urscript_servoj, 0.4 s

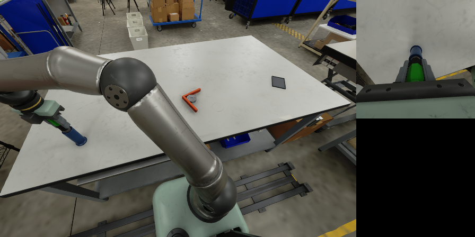R joints -39 35 29 69 -20 79 84, 392 492 135, 6 -1 -100, -30 -95 -1, 27. Torso joints 308. Base. Camera 4 131 551, 58 -15 -80, -25 -97 0
servoj([-0.6721, 0.6185, 0.5066, 1.2084, -0.3518, 1.3737, 1.4668])
rq_move(192)
set_torso([0.308])
set_base([0.000, 0.000, 0.0000])

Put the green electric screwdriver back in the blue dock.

servoj([-0.6719, 0.6180, 0.5062, 1.2098, -0.3509, 1.3736, 1.4666])
rq_move(143)
